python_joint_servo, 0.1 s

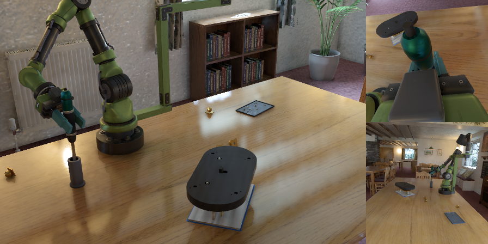R joints -11 -25 -93 135 25 70 -142, 179 -225 207, 85 22 -48, 25 -97 0, 35. Camera 1268 -612 718, -74 52 -42, 58 81 -2
arm.servo_j([-0.193, -0.430, -1.618, 2.351, 0.429, 1.227, -2.482])
arm.gripper.move(0.035)

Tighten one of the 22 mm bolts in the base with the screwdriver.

arm.servo_j([-0.054, -0.389, -1.429, 2.347, 0.466, 1.274, -2.445])
arm.gripper.move(0.000)
